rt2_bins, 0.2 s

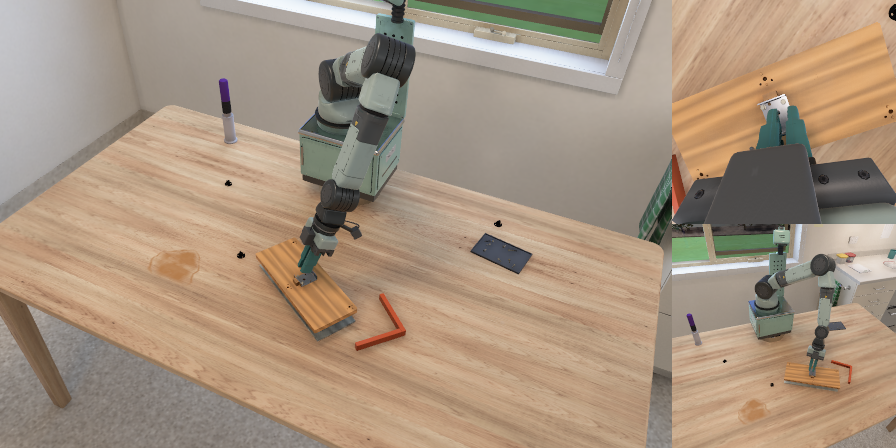R 452 85 91, 31 -28 -91, -66 -75 1, 10. Camera 1369 608 1160, -68 -32 -66, -44 90 1

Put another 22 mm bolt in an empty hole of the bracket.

0 111 150 144 140 140 124 216
